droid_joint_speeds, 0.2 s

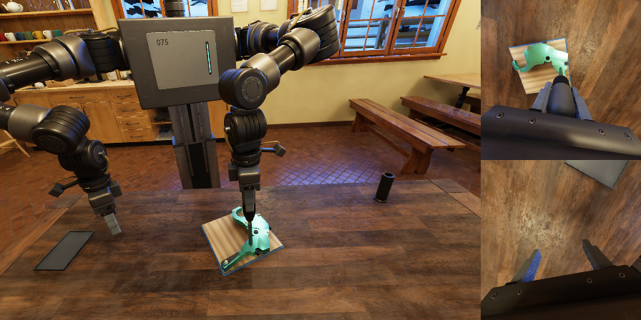R joints 81 46 -108 123 -72 -19 59, 389 -300 143, 0 0 -100, -97 -26 0, 80. L joints 94 6 -113 87 -69 4 67, 525 63 201, 1 1 -100, 97 -26 1, 36. Torso joints 832. Base. Camera 938 -85 572, -83 26 -49, 33 94 -5

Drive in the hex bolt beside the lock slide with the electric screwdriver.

[0.00, 0.01, 0.00, -0.02, 0.01, 0.01, -0.02, 0.27, -0.03, -0.01, -0.01, -0.04, 0.01, -0.01, -0.02, 1.00, -0.001, 0.000, 0.000, 0.00]
